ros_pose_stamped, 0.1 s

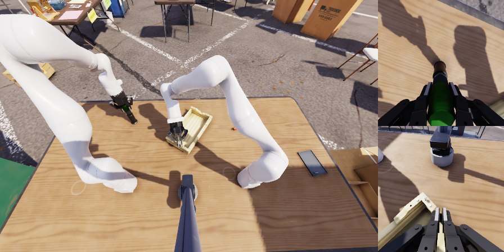R 267 43 841, -68 -12 -72, -18 98 0, 5. L 486 379 913, 1 -2 -100, 34 -94 2, 34. Camera -90 -2 1573, 54 -2 -84, -3 -100 0
right_pose: {position: {x: 0.2675, y: 0.0432, z: 0.8409}, orientation: {x: 0.083, y: -0.924, z: 0.033, w: 0.373}}
right_gripper: {position: 0.0050}
left_pose: {position: {x: 0.4862, y: 0.3793, z: 0.9128}, orientation: {x: 0.985, y: 0.174, z: 0.002, w: 0.012}}
left_gripper: {position: 0.0343}

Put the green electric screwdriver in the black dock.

right_pose: {position: {x: 0.2672, y: 0.0421, z: 0.8370}, orientation: {x: 0.082, y: -0.924, z: 0.032, w: 0.372}}
right_gripper: {position: 0.0076}
left_pose: {position: {x: 0.4861, y: 0.3782, z: 0.9122}, orientation: {x: 0.985, y: 0.174, z: 0.002, w: 0.013}}
left_gripper: {position: 0.0000}
